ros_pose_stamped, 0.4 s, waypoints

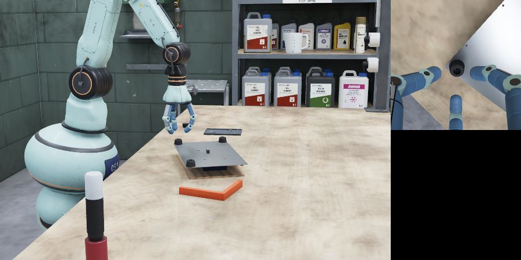R 287 -61 855, 0 -1 -100, 51 -86 1, 44, tips 0 -30 146, 26 15 146, -26 15 147. Base. Camera 685 -1849 1244, -18 96 -21, 98 18 -1
pose: {position: {x: 0.2865, y: -0.0610, z: 0.8549}, orientation: {x: 0.965, y: 0.263, z: -0.003, w: 0.006}}
gripper: {position: 0.0445}
thumb: {thumb_x: 0.0000, thumb_y: -0.0303, thumb_z: 0.1463}
index: {index_x: 0.0260, index_y: 0.0149, index_z: 0.1463}
middle: {middle_x: -0.0263, middle_y: 0.0154, middle_z: 0.1469}
base: {forward: 0.0000, left: 0.0000, turn_left: 0.000}

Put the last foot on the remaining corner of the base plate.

pose: {position: {x: 0.2774, y: 0.0919, z: 0.8453}, orientation: {x: 0.965, y: 0.263, z: -0.002, w: 0.005}}
gripper: {position: 0.0447}
thumb: {thumb_x: 0.0000, thumb_y: -0.0310, thumb_z: 0.1463}
index: {index_x: 0.0263, index_y: 0.0150, index_z: 0.1462}
middle: {middle_x: -0.0272, middle_y: 0.0157, middle_z: 0.1468}
base: {forward: 0.0000, left: -0.0001, turn_left: 0.000}
